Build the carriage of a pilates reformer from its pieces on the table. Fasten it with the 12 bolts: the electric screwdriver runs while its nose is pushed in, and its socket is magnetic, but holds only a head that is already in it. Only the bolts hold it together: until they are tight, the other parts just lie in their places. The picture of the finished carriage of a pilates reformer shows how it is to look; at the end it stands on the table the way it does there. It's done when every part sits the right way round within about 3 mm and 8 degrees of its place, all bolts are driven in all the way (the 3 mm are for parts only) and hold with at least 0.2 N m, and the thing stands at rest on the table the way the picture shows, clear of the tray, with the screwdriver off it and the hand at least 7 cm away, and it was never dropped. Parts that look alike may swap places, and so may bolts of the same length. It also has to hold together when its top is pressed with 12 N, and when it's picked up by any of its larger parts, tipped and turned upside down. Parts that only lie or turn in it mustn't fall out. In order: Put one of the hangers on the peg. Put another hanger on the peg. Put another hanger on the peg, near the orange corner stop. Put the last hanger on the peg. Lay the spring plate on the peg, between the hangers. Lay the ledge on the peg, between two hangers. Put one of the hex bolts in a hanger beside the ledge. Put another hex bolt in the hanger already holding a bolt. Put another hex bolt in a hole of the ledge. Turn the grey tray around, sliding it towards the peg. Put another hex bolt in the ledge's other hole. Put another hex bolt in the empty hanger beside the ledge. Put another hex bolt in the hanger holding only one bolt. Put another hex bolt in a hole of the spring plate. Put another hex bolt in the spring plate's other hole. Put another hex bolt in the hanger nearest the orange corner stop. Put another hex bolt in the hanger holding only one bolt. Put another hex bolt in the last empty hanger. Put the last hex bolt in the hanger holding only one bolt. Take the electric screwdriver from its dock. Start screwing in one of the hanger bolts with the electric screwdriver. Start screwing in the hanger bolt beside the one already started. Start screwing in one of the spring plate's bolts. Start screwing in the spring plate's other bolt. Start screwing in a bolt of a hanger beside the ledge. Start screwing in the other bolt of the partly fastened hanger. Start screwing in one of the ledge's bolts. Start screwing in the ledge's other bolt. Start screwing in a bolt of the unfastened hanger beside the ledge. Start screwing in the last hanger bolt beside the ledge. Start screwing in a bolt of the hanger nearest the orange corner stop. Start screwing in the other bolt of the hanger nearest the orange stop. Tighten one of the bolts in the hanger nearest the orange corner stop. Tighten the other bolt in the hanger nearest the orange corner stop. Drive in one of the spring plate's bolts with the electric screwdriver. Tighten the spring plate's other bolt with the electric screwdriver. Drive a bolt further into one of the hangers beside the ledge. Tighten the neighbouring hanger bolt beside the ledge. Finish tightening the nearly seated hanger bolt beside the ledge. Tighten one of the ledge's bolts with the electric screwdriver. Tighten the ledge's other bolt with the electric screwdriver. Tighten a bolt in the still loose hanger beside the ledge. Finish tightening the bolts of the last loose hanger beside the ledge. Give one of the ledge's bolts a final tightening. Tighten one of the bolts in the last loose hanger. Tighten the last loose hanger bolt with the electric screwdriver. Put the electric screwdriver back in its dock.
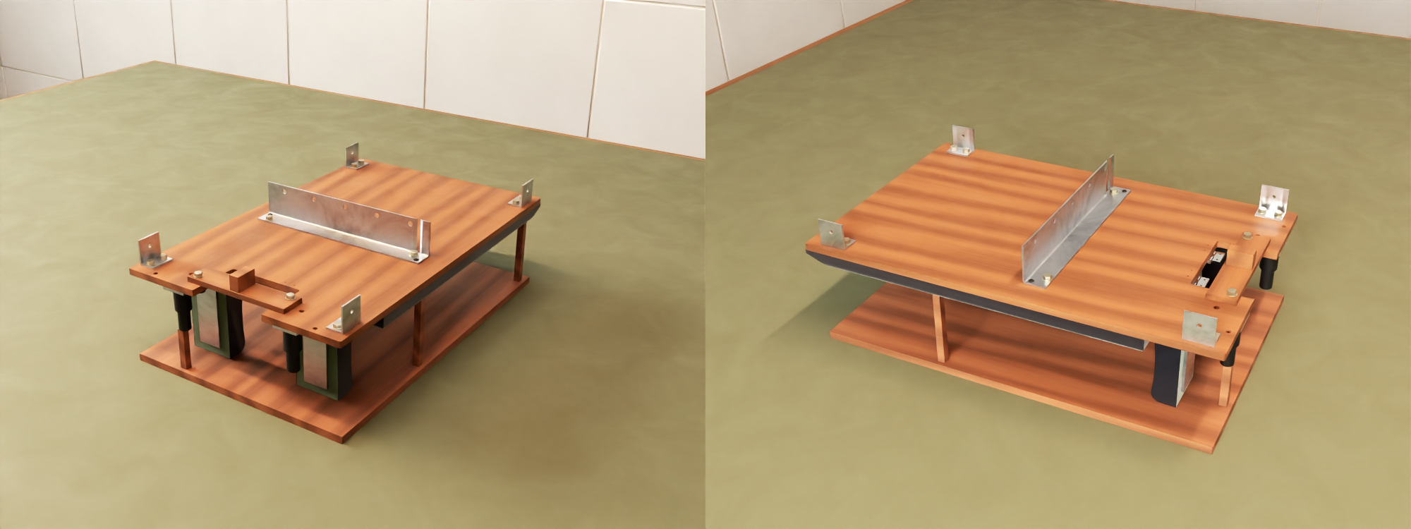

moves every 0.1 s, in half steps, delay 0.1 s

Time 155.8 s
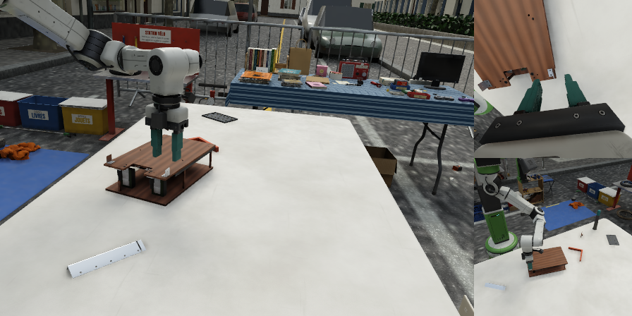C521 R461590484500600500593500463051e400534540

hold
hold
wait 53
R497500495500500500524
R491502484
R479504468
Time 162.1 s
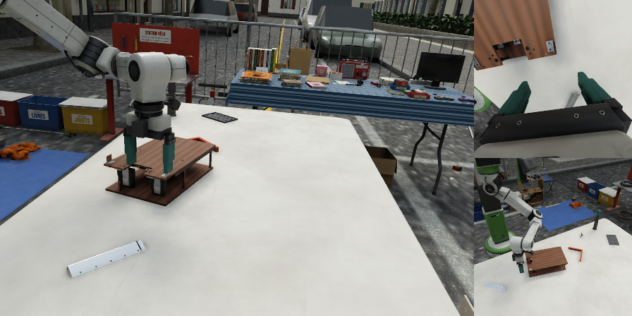C521 R451592469500600500592500462094e401538535

R444510415500502500500
R444512415
R446514415
R448516416
R447518418500502500500
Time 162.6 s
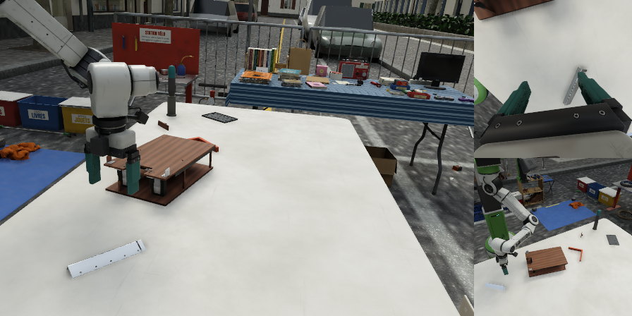C521 R436596446500600500592500461094e404545522

R445516417
R443514417
R444516415
R446516415
R445514417500502500500
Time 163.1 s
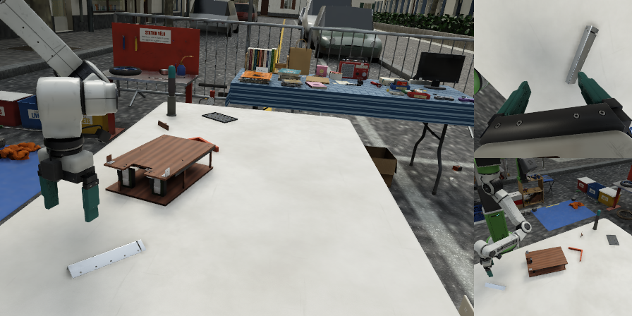C521 R421601423500600500592500460094e406552504

R445512417
R446512415498502500500
R446514415
R445514417
R441514417
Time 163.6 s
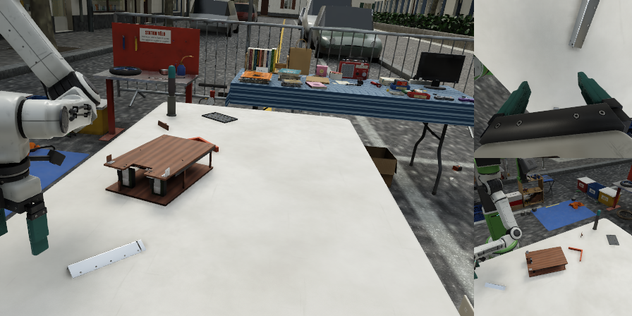C521 R406604401500600500591500459094e405555483

R441514417500502500500
R445512417
R449510420
R455510429
R468508448
